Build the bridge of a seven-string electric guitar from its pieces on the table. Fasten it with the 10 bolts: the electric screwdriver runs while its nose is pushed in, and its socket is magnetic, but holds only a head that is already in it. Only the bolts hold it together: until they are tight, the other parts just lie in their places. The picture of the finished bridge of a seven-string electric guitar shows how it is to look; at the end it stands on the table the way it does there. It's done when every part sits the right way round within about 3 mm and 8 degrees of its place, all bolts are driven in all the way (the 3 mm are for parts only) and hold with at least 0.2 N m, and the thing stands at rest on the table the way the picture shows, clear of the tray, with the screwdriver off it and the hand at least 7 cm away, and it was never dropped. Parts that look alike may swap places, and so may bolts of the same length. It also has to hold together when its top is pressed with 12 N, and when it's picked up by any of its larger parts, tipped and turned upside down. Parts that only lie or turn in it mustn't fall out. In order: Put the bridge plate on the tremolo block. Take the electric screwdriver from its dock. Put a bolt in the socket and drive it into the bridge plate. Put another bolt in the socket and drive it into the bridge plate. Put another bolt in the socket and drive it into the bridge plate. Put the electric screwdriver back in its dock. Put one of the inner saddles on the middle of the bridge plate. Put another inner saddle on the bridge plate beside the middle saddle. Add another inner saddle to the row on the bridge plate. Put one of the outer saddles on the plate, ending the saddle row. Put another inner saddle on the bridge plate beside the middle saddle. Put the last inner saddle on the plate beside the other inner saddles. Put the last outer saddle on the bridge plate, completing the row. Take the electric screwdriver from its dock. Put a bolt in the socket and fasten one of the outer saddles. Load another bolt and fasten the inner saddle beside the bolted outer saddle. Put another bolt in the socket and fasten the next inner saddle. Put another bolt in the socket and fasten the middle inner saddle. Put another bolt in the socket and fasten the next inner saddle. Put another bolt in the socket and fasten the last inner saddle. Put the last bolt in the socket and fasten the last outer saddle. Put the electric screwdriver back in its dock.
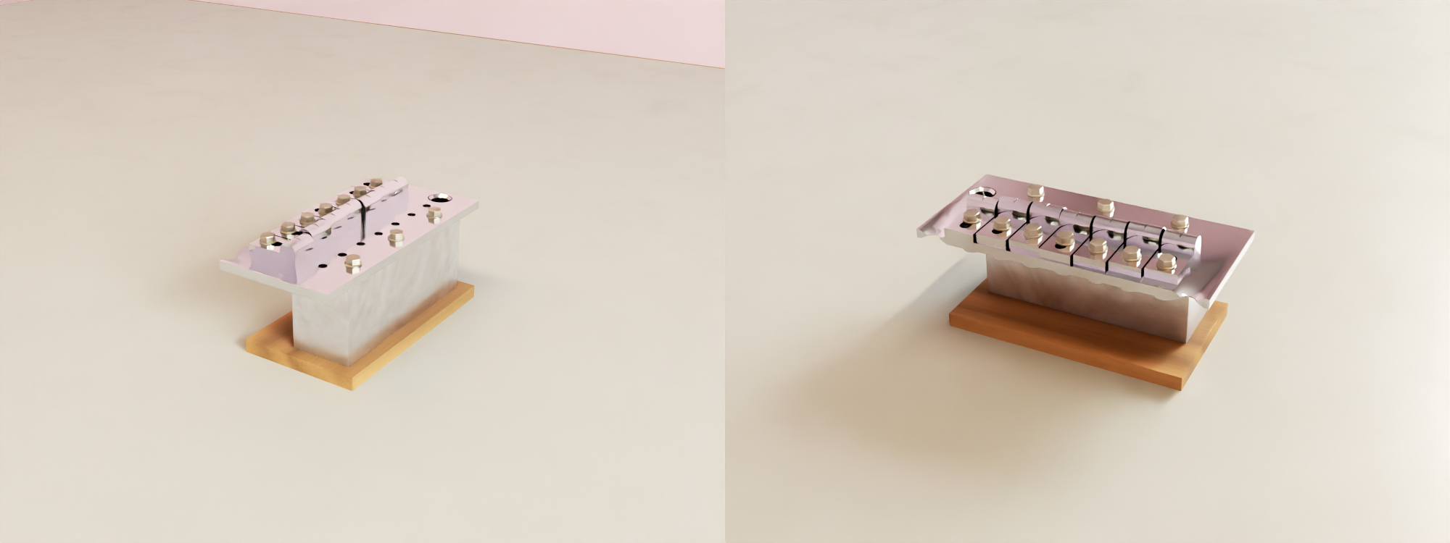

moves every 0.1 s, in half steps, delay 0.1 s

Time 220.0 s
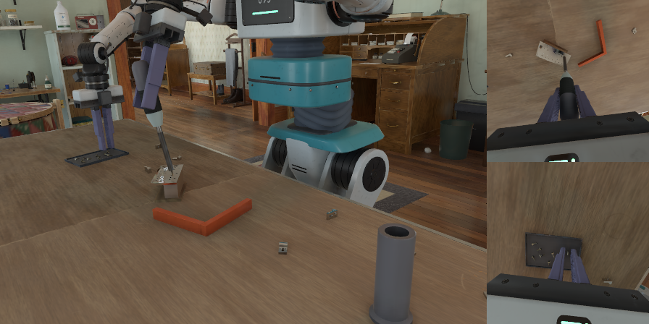C518 R399581533500600500572500569015e427483598 L452537439476593471557489418034e529484415

hold
hold
hold
hold
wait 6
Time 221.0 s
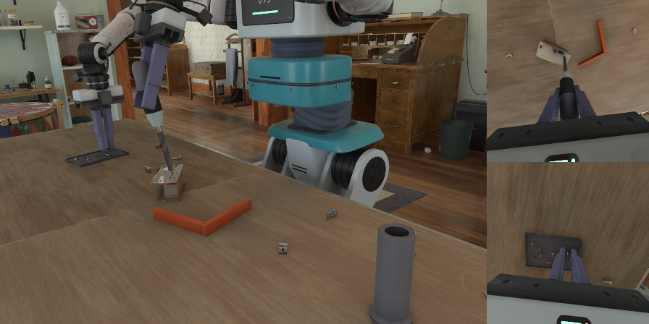C518 R399581533500600500572500569015e426483598 L452537439476593471557489418034e529484415

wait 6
R500500500500500500496
R500502500 L501500502
R500504500
R502506499 L503500501
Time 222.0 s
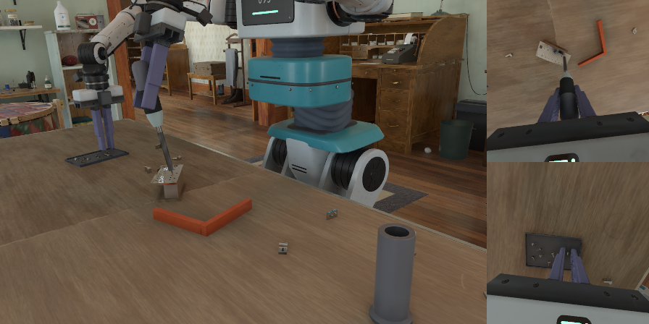C518 R399581533500600500572500569011e426483597 L452537439476593471557489418034e529484415

R502508499 L504502502
R503508501 L504504502
R501510502 L502504503
R500508500 L501502502
